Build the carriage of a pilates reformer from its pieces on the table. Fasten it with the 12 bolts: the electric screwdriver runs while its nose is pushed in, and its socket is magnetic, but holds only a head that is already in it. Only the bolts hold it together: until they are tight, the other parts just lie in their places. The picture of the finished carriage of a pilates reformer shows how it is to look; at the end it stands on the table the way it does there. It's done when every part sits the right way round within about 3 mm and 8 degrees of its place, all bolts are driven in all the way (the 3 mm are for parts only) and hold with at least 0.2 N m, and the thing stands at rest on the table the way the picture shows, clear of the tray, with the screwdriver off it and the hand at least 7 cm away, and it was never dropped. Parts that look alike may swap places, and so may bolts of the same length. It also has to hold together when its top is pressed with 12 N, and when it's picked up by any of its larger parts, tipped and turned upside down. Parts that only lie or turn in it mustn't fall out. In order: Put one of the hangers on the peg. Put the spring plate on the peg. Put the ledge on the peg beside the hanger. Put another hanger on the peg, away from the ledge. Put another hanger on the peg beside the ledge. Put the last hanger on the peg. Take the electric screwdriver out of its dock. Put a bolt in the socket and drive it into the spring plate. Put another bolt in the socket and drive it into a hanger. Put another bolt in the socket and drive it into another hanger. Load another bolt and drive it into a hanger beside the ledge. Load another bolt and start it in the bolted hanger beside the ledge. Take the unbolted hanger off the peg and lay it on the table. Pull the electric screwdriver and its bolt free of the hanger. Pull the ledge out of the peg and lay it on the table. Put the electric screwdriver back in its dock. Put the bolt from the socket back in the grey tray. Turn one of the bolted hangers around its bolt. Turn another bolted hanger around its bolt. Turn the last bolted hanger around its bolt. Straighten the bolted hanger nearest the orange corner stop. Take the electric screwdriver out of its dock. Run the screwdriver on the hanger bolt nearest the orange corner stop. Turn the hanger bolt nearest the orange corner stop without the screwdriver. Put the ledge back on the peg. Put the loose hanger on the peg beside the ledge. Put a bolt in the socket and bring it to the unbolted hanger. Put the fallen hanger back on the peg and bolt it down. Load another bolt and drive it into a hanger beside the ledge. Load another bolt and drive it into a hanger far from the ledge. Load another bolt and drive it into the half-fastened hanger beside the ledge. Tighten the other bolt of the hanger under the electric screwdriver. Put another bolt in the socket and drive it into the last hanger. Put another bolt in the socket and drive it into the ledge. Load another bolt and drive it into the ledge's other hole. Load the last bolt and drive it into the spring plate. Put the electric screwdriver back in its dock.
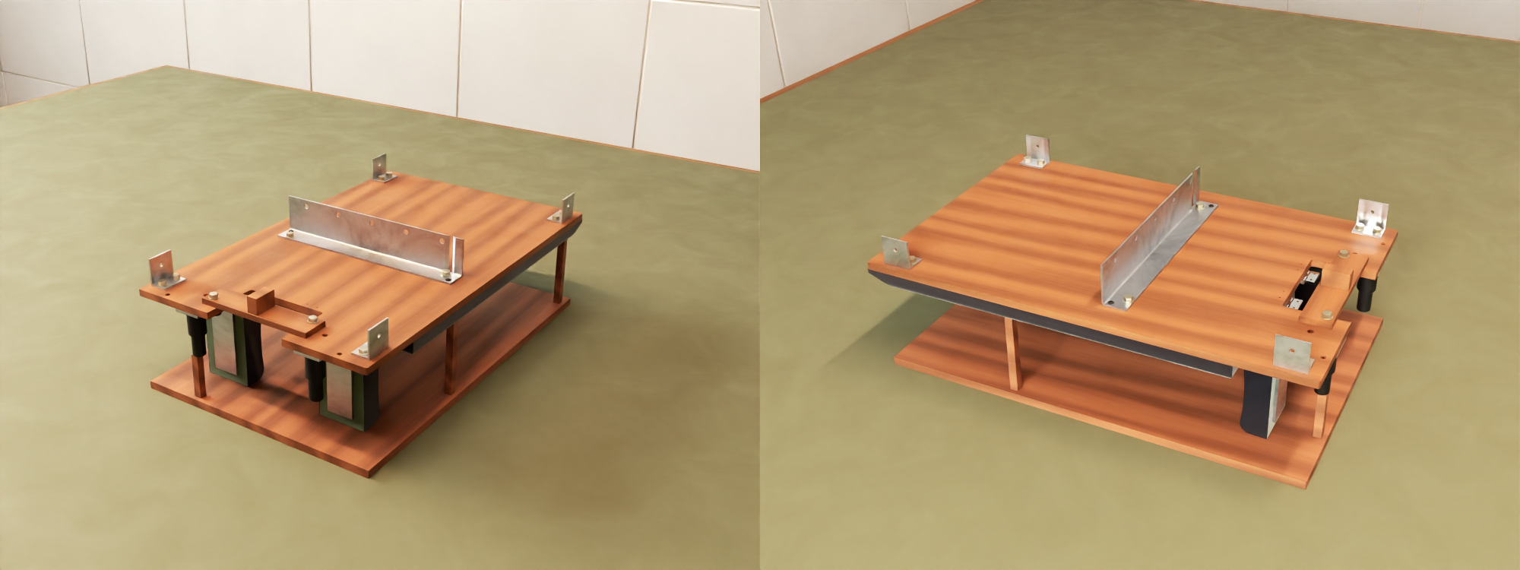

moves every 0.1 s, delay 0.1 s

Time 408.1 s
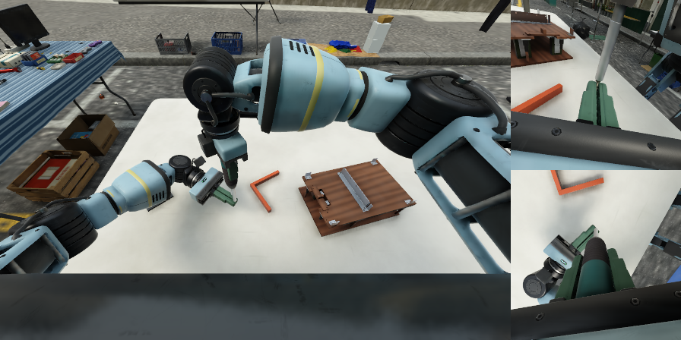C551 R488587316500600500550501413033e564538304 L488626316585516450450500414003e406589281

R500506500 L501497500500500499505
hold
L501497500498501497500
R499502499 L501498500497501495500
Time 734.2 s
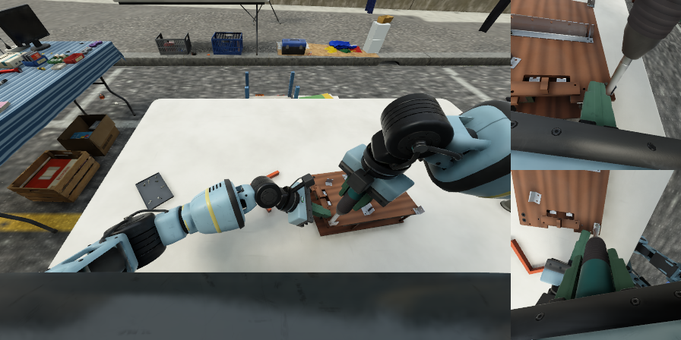C551 R557596308500600501549501413033e627557279 L556627313588547492491500400000e437601287

hold
hold
hold
hold
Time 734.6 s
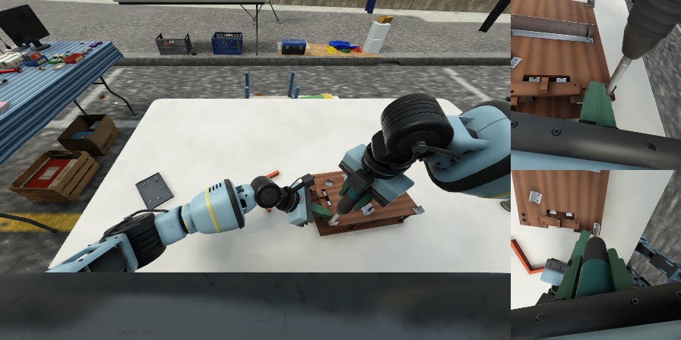C551 R557596308500600501549501413033e627557279 L556627313588547492491500400000e437601287

hold
hold
hold
hold
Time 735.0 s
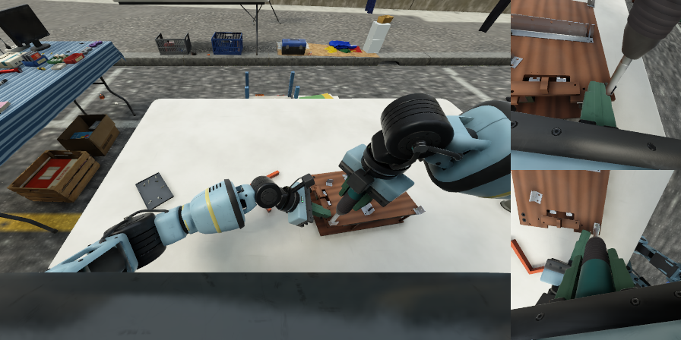C551 R557596308500600501549501413033e627557279 L556627313588547492491500400000e437601287

hold
hold
hold
hold
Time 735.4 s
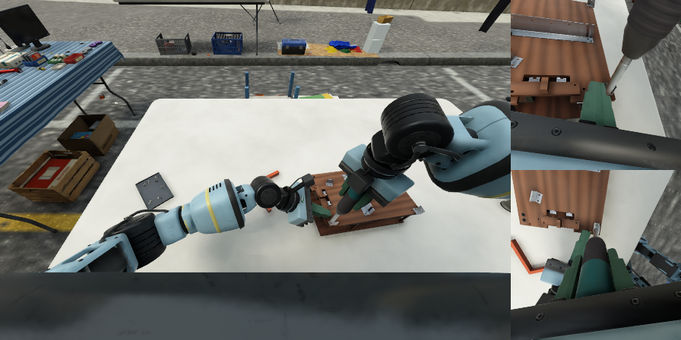C551 R557596308500600501549501413033e627557279 L556627313588547492491500400000e437601287

hold
hold
hold
hold
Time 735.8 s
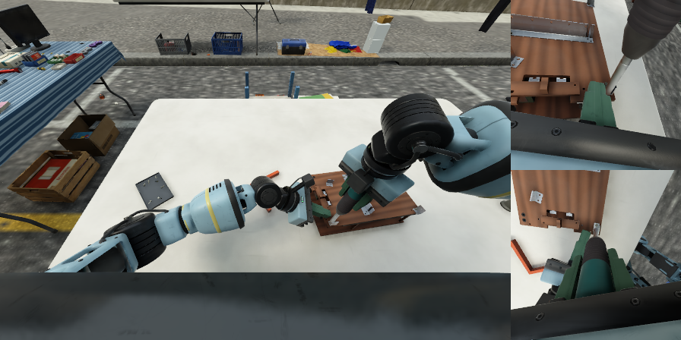C551 R557596308500600501549501413033e627557279 L556627313588547492491500400000e437601287

hold
hold
hold
hold
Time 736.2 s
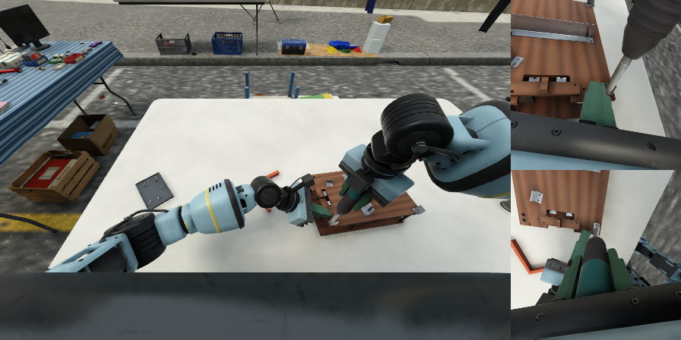C551 R557596308500600501549501413033e627557279 L556627313588547492491500400000e437601287

R499500499
R500498500
R500498500
hold
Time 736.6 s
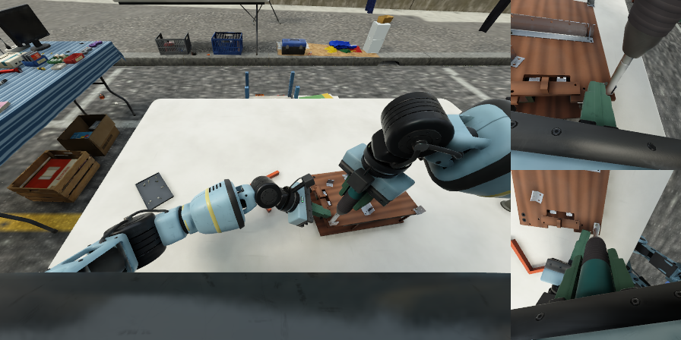C551 R558596308500600500549500413033e627557279 L556628313588547492491500400000e437601287

hold
hold
hold
hold
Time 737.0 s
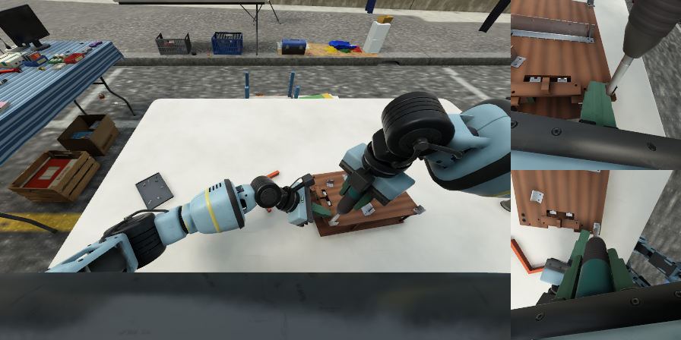C551 R558596308500600500549500413033e627557279 L556627313588547492491500400000e437601287

hold
hold
hold
hold
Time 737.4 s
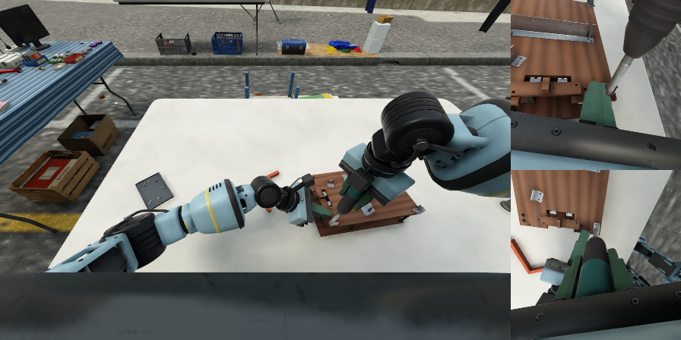C551 R557596308500600500549500413033e627557279 L556627313588547492491500400000e437601287

hold
hold
hold
hold
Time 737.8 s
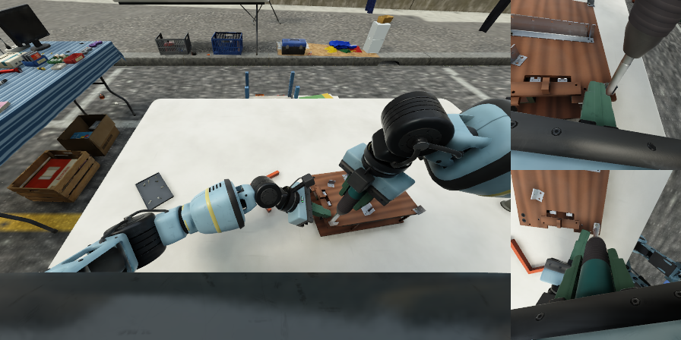C551 R558596308500600500549500413033e627557279 L556627313588547492491500400000e437601287

hold
hold
hold
hold
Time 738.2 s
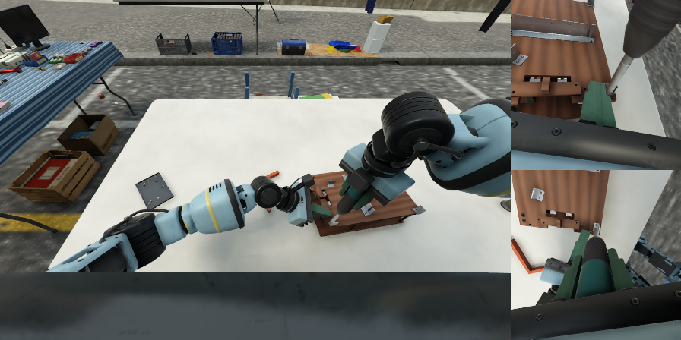C551 R557596308499600500549500413033e627557279 L556627313588547492491500400000e437601287

hold
hold
hold
hold
